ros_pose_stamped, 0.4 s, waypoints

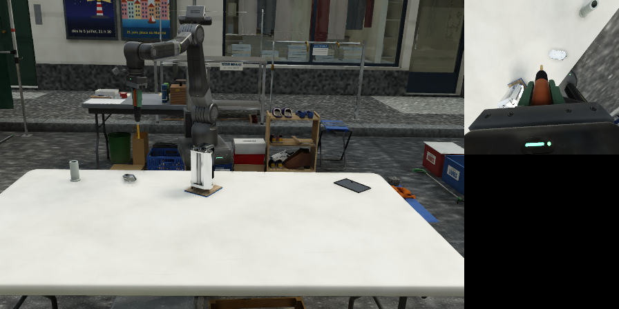R 402 -369 1153, 0 -1 -100, -92 -39 0, 30. Base. Camera 2268 -432 1518, -92 25 -31, 25 97 2
pose: {position: {x: 0.4017, y: -0.3690, z: 1.1528}, orientation: {x: 0.834, y: -0.552, z: 0.001, w: 0.003}}
gripper: {position: 0.0299}
base: {forward: 0.0000, left: 0.0000, turn_left: 0.000}

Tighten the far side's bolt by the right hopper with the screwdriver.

pose: {position: {x: 0.4640, y: -0.2381, z: 1.1797}, orientation: {x: 0.913, y: -0.409, z: -0.001, w: 0.003}}
gripper: {position: 0.0005}
base: {forward: 0.0001, left: 0.0002, turn_left: 0.000}
